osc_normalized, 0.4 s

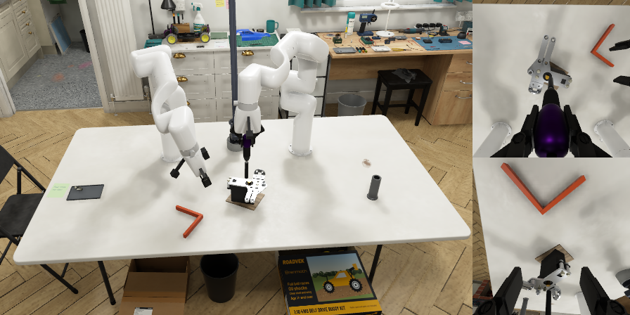R 497 -160 955, -10 27 -96, -94 -35 0, 80. L 440 20 1080, 1 -2 -100, 0 -100 2, 35. Camera 1769 -90 1938, -82 4 -58, 6 100 -2

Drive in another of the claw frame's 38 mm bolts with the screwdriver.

[0.000, 0.001, 0.000, 0.000, 0.000, 0.000, -0.79, 0.117, 0.205, -0.043, 0.011, -0.003, -0.003, 1.00]
